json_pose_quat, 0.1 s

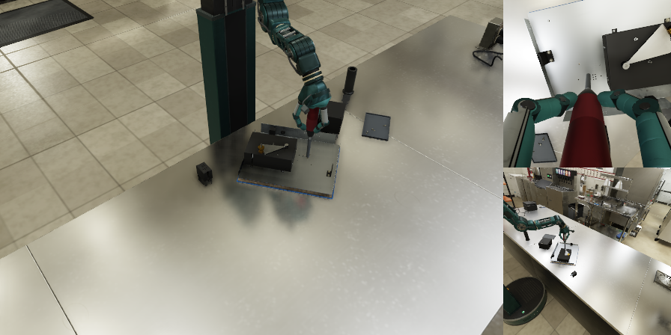R 540 -197 158, 2 1 -100, -99 12 -2, 28, tips 0 -22 152, 20 12 152, -19 11 152. Base. Camera 1154 -1002 932, -54 48 -69, 67 74 0
{"arm": {"position": [0.540, -0.197, 0.158], "rotation": [0.011, -0.665, 0.747, -0.002], "gripper": 0.028, "thumb": [0.000, -0.022, 0.152], "index": [0.020, 0.012, 0.152], "middle": [-0.019, 0.011, 0.152]}, "base": [0.000, 0.000, 0.000]}

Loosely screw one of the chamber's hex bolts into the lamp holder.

{"arm": {"position": [0.540, -0.196, 0.160], "gripper": 0.013, "thumb": [0.000, 0.003, 0.138], "index": [-0.018, 0.003, 0.130], "middle": [0.016, 0.001, 0.131]}}
